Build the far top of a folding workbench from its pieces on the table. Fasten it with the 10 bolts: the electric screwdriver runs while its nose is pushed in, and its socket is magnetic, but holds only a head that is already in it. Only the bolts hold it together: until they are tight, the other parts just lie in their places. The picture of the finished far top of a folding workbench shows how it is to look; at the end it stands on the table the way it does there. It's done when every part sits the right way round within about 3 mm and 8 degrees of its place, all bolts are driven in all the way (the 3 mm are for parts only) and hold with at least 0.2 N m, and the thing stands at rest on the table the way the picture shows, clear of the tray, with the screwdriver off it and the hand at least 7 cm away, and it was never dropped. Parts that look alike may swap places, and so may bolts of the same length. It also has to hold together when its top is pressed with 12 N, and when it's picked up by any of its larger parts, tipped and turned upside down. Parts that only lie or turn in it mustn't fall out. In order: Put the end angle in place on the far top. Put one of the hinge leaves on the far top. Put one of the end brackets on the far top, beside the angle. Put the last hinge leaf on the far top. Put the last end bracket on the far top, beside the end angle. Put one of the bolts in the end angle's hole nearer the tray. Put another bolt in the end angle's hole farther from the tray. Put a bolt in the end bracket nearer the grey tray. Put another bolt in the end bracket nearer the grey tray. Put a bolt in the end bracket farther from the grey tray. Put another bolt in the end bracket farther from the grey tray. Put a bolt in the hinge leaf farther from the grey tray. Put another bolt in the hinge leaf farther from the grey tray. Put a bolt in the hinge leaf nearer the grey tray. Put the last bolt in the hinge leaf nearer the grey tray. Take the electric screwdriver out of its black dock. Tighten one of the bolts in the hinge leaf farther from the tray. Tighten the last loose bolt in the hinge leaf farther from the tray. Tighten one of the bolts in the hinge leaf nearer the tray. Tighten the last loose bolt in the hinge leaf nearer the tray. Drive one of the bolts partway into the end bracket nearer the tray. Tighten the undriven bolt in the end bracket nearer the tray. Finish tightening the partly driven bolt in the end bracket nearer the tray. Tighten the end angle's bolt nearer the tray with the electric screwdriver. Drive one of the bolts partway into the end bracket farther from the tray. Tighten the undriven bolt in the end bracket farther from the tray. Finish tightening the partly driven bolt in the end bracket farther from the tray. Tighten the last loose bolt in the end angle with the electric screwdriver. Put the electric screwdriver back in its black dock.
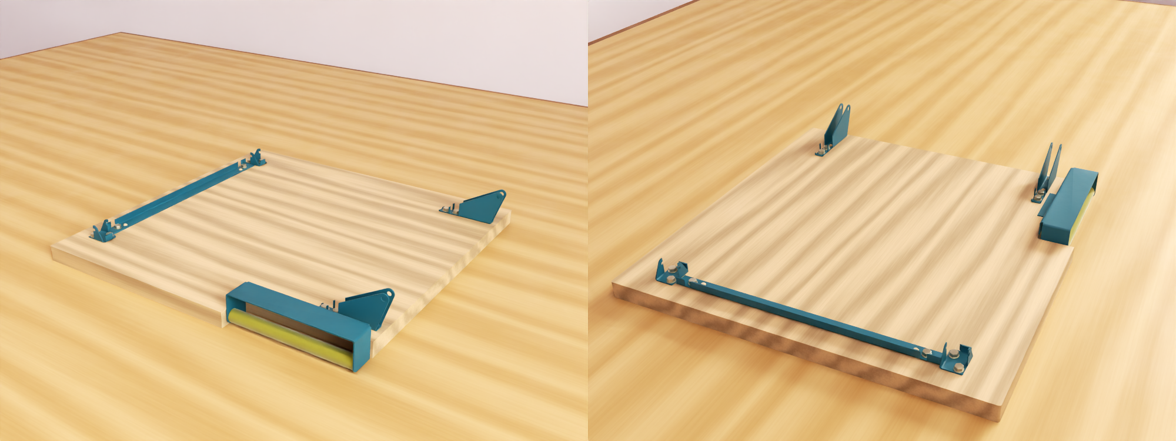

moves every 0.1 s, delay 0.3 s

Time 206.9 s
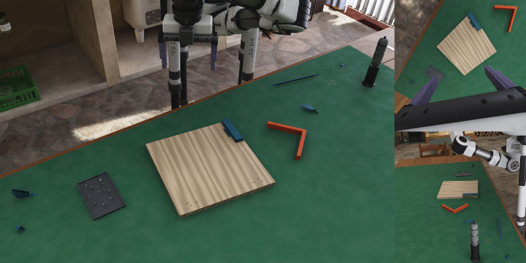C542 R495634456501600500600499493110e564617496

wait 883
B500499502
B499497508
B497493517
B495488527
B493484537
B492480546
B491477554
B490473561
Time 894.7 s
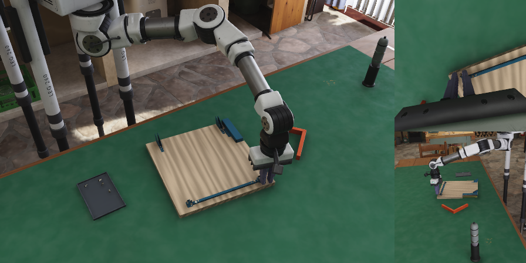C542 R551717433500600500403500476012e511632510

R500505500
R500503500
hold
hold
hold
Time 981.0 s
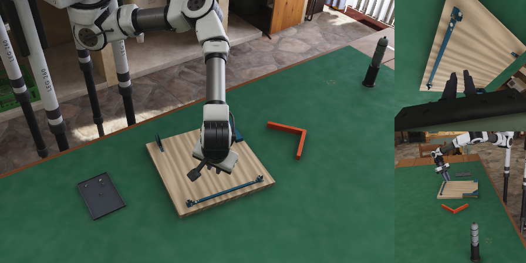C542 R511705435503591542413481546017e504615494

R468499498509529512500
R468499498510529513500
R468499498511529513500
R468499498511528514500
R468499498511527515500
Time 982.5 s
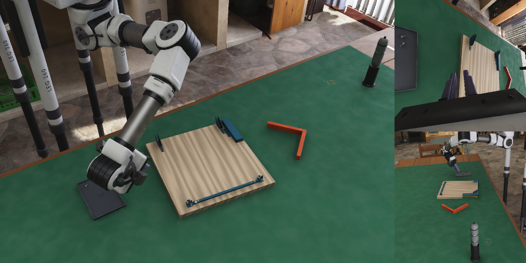C542 R462703433524569568557433547017e489621464

R468499498516521521500e475505477
R467499498516520521500e472503478
R466499498516520521500e473509479
R467499497516519521500
R468500497516518521500e474513482
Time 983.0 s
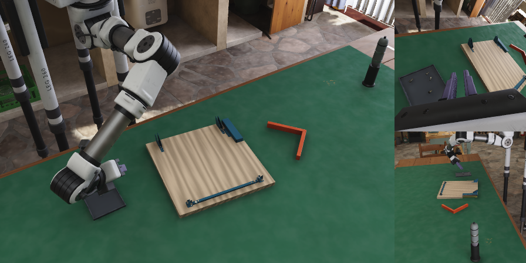C542 R445703432530559575588453502017e477623451

R469505498514515519500e473511483
R471509498511511515500
R475517499508507510500
R479524499505504506500
R482526499502502503500
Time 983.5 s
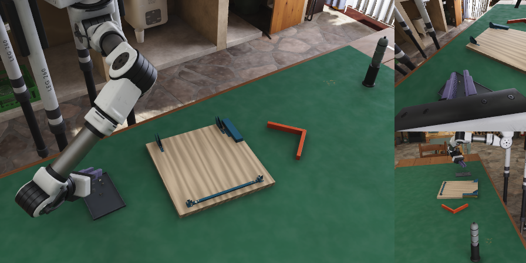C542 R429704430535549580593490466017e463629442

R485525499
R489519499
R492513499e490507496
R496506499
hold
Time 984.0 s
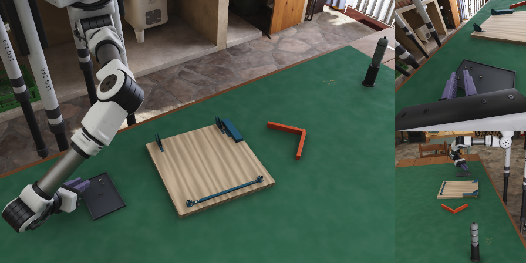C542 R419715430535547581592500460017e454641437

hold
hold
hold
hold
hold
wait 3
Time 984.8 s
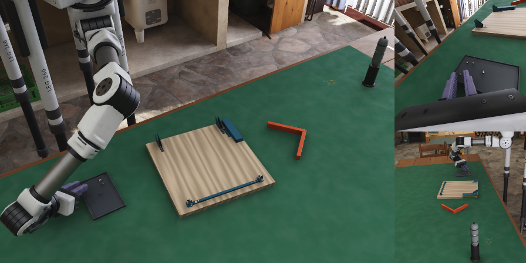C542 R418717430535547581592500460017e452642436

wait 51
R500500500500500500495
R500501501
R501501503
R501502504500500500506
R501502505
R501502505
R501502505
R501502505
R501502505
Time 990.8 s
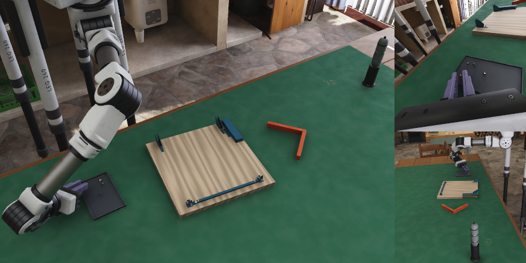C542 R418718431535547581592500460012e453642436

R501503503
R501504501500501500500
R500504500
R500503500
hold
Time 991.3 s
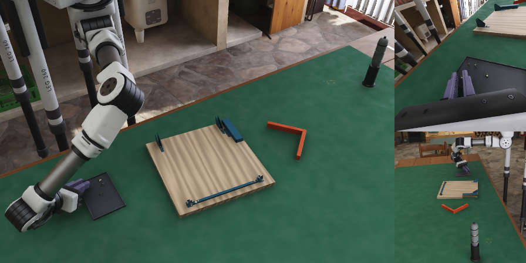C542 R419719433535547581592500460012e454643437

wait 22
R500501500
hold
hold
hold
hold
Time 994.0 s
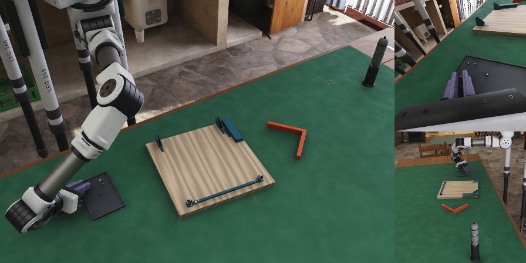C542 R419720433536547581591500460012e454644437

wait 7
R500500500500500500497
hold
hold
R500500500500500500508
R500500500500500500497
hold
hold
R500500500500500500497
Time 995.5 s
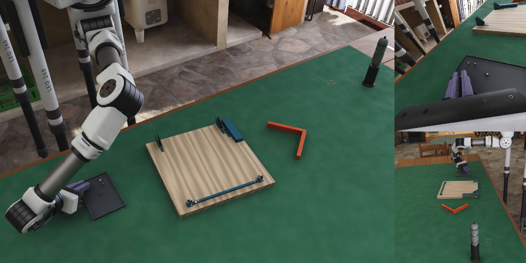C542 R419721433536547581591500460008e454644437

hold
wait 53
R500497500
R500494501
R502487502
R505479503500499499500
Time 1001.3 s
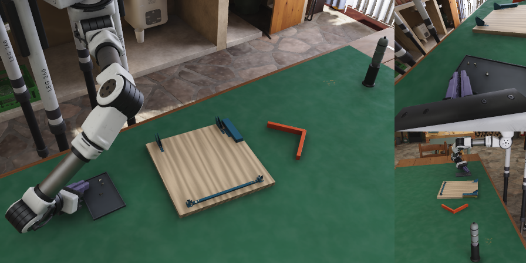C542 R419721433536547581591500460006e454644437

R509472505499499498500e512476506
R511470506497497495500
R511474506493495490500
R510481505489492485500
R508490504486489480500e501472505
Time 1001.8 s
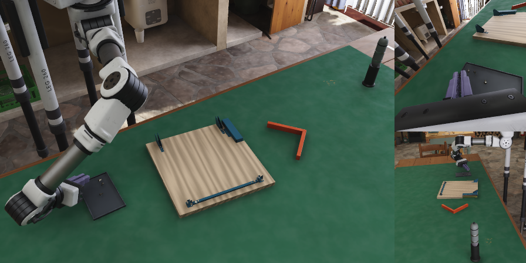C542 R421713435536547581592498460006e457638438

R506497502483486476500
R504501501481485474500
R504502501480484474500
R504501501480483475500e499482504
R505501501480482476500e505489505
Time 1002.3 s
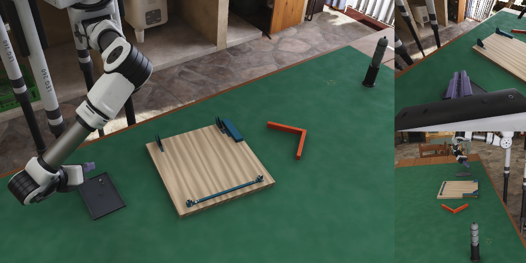C542 R425704437538553576591465479006e460623442

R505501500479482477500e510495506
R504502500479482477500e508495506
R504501501479481478500e508495506
R504501501478480479500e511499506
R505501501478480479500e510497507
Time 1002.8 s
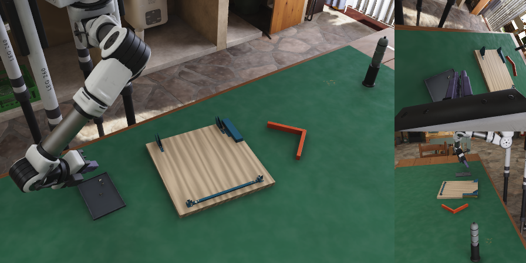C542 R428705438542561567567430523006e461616444

R505501500478479479500e509499506
R504501500478479480500e507496506
R504500501478479481500e509498506
R504501501478478482500e508497506
R505501501477477483500e510501506
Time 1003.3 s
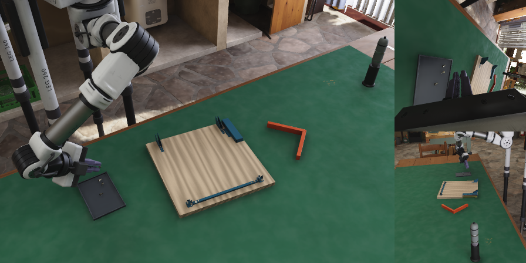C542 R430706438545569557523430567006e465614447

R504501500477477483500e509499506
R504501501477477484500e506496505
R504500500476477485500e507499506
R504500500476477485500
R504501501476476486500e508501506
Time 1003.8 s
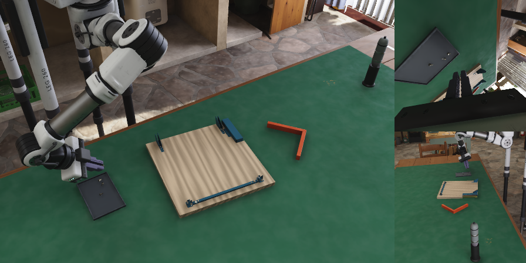C542 R432706438548575546474462589006e470614450

R504500500476476487500e508501505
R504501501476476488500e509501506
R504501500476476489500e510504505
R504501500475475490500
R504500500475475490500
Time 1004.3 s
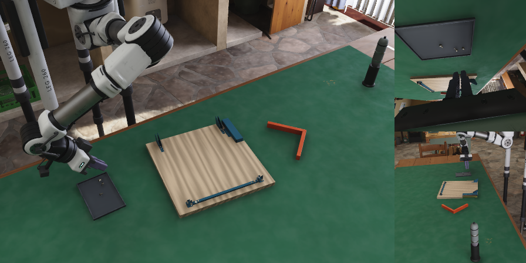C542 R434706438551579533435510576006e473613453

R505500501475475491500e507501505
R504499501475475492500e511509506
R504500501475475493500
R504500501475475493500
R504500500474475494500
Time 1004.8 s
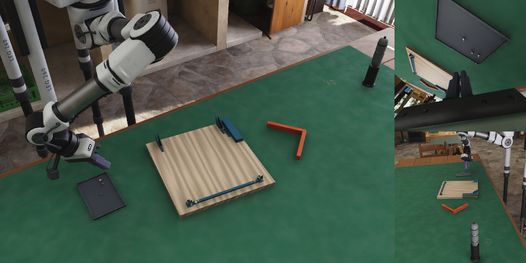C542 R436707439554582520417548529006e476612455

R504500500474475495500
R504500500474475496500
R504500501474475497500e510509505
R504500501473475498500e515517506
R505500501473475499500
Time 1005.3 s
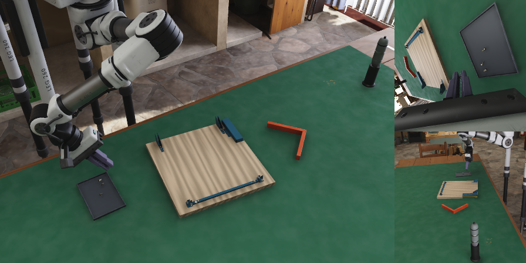C542 R438707439557582507423556468006e478611457

R505500500473475500500
R504500500474476500500
R503500500477479501500
R503500500480482501500
R502499500486487501500
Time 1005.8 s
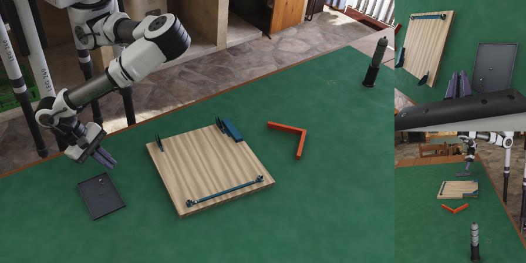C542 R440707439559581494450530419006e483615460

R501500501491492500500
R500500500495496500500
hold
hold
hold
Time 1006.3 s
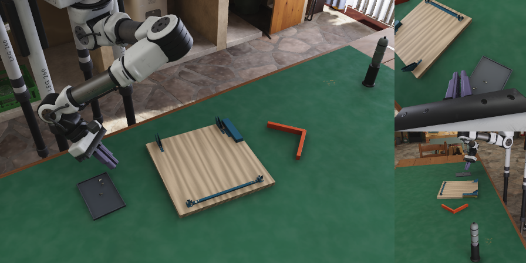C542 R441706439560579486475501403006e484616461

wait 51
R500498500
R501496500
R501495500
R500495500
R500495500
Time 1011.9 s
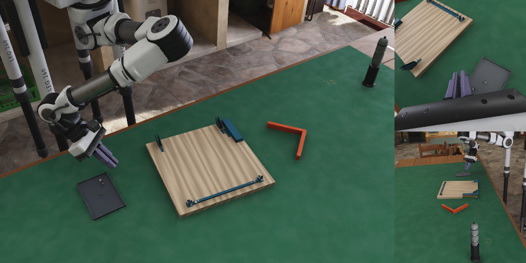C542 R441706439560578485477500403006e484617460

R500496500
hold
hold
hold
hold
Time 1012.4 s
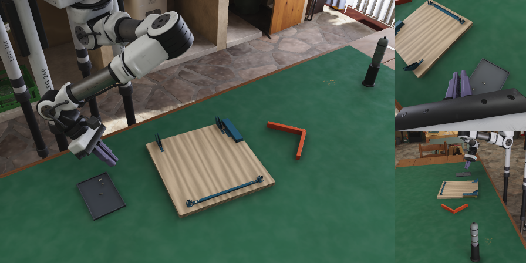C542 R442704439560578485477500403006e485615462

B500500501
B496497509
B490491524
B483484542
B477479556
B474476563
B474476563
B477479557
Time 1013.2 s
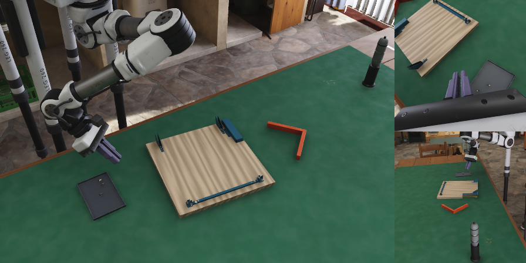C542 R444704443561578489482500402006e486615468

B482484544
B489490526
hold
hold
hold
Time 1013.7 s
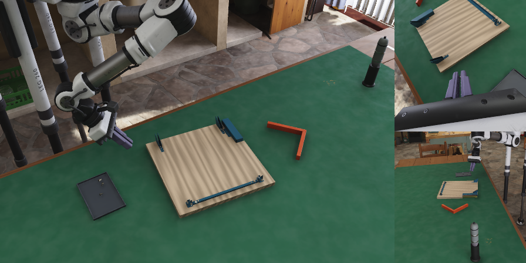C542 R451704458562578501503500400006e486615491

hold
hold
hold
hold
hold
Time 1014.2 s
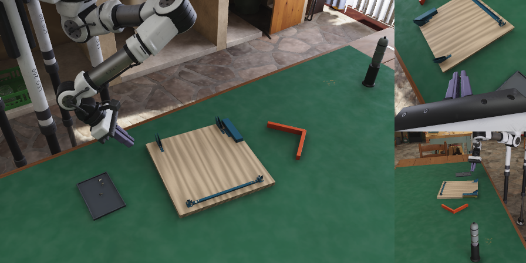C542 R451704459562578502504500400006e486615493

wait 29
R503500501501501501500
R507500504503503502500
R516501508505506505500
R524502512508509508500e520504547
R533502516511512511500e523506564
R539502519513515513500e519504574
R543502520513518515500e515508579
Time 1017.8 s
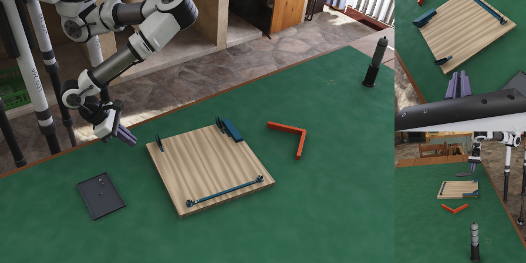C542 R454704461560580503500504400006e488613498

R543502521512519515500
R544502521511520515500e500502567
R544501521510520515500
R544501521510520516500
R545501521509520516500
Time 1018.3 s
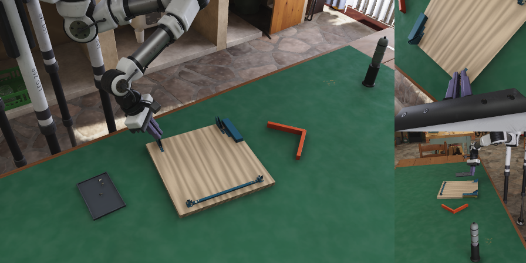C542 R473705470541591508471521407006e497617534

R544502522508521516500
R544501522506521517500
R544501522505521517500
R543501521504521516500
R539502519503519515500
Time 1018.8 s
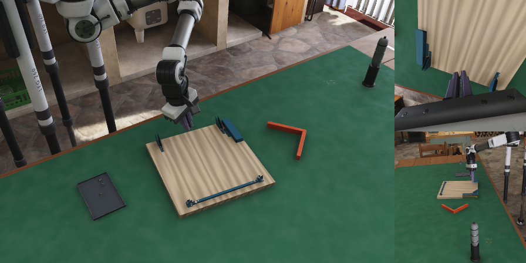C542 R496706481518597514435522427006e494617557

R533502516502515512500
R524503512502511509500
R515503508501507505500
R508503504500504503500
hold
